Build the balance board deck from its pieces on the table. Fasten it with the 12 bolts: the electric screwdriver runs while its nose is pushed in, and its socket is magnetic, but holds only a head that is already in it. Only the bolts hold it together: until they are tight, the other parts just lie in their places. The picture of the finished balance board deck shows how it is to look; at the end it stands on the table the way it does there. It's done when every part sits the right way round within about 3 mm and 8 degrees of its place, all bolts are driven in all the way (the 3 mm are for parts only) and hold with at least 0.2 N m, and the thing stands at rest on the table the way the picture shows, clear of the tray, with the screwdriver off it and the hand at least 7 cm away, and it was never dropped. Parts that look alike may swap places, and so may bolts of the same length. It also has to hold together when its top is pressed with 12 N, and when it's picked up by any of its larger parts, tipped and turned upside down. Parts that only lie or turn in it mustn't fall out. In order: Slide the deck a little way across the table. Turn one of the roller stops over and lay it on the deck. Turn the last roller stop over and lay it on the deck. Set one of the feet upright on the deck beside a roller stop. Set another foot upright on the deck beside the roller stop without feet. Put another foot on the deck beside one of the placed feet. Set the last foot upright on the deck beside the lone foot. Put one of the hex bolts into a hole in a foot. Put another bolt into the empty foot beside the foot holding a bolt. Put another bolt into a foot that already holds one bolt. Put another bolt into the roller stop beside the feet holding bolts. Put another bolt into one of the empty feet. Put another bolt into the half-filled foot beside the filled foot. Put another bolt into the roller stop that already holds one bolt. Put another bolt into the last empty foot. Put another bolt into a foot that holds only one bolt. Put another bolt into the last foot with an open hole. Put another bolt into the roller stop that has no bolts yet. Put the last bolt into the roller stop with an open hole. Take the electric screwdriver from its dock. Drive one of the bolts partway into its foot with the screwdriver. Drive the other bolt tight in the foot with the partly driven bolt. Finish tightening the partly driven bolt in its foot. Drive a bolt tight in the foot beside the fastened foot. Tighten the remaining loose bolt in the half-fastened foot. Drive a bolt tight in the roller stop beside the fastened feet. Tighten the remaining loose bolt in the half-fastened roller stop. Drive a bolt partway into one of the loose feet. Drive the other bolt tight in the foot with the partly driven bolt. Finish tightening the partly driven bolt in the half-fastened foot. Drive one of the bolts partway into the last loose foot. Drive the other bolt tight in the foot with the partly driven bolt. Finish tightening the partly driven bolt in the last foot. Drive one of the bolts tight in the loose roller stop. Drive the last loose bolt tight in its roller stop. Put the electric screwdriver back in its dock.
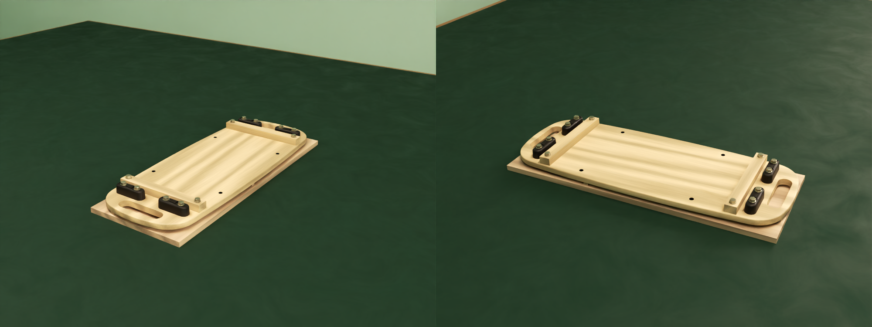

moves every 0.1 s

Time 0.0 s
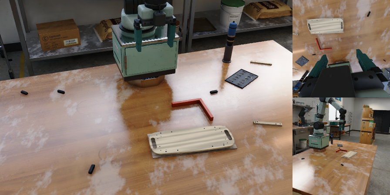C537 R510606462500600500404500471094e498509533

hold
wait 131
R502502500
R506506500500500500460
R513512499500501500460
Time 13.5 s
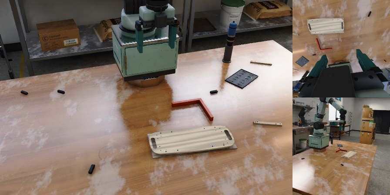C537 R512608462500600501404500471094e499510533

R519518498500501500460
R526526497500502500460
R532532495500502500460
R535535494500502500460
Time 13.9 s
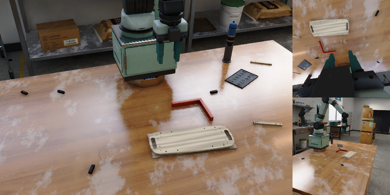C537 R521617460500600501404500473045e503512525

R535535494500502500467
R535537494500502500500
R536537495499502500500
R536537496499502499500
